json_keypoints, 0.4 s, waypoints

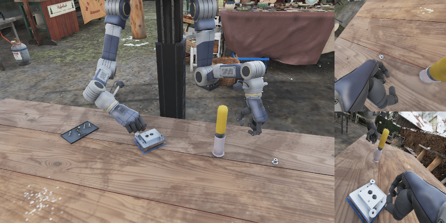R 514 29 87, -14 30 -94, 36 90 24, 2, tips 18 34 106, 19 57 108, 7 45 64, -10 42 58, -21 41 52. L 411 439 84, -5 -36 -93, -58 -75 32, 15, tips 18 -26 106, 17 -68 108, 6 -43 74, -10 -40 66, -21 -39 59. Base. Camera 1216 359 662, -81 -24 -54, -26 96 -4
{"right": {"points": [530.9, -7.6, 200.5, 510.5, 19.0, 84.8, 518.2, 38.5, 90.0], "thumb": [18.0, 34.3, 105.9], "index": [18.8, 56.9, 107.7], "middle": [6.7, 44.8, 64.2], "ring": [-10.1, 42.0, 57.5], "little": [-21.3, 41.4, 52.1]}, "left": {"points": [416.7, 482.5, 195.7, 400.6, 425.9, 89.7, 420.8, 451.9, 78.5], "thumb": [17.5, -25.7, 106.4], "index": [17.3, -68.0, 107.8], "middle": [6.3, -43.2, 73.8], "ring": [-10.2, -40.4, 66.0], "little": [-21.5, -39.3, 59.3]}, "base": [0.0, 0.0, 0.000]}

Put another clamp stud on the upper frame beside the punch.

{"right": {"points": [531.9, 33.8, 189.2, 524.7, 34.3, 69.0, 529.0, 53.8, 70.5], "thumb": [18.6, 36.8, 105.3], "index": [18.8, 53.5, 106.0], "ring": [-10.1, 42.2, 57.4], "little": [-20.9, 40.6, 52.8]}, "left": {"points": [449.6, 537.4, 176.5, 436.3, 508.1, 59.6, 458.0, 535.1, 55.5], "thumb": [17.5, -25.6, 106.4], "index": [17.4, -68.2, 107.8], "middle": [6.3, -43.2, 73.9], "ring": [-10.2, -40.2, 65.5], "little": [-21.5, -39.3, 59.2]}}
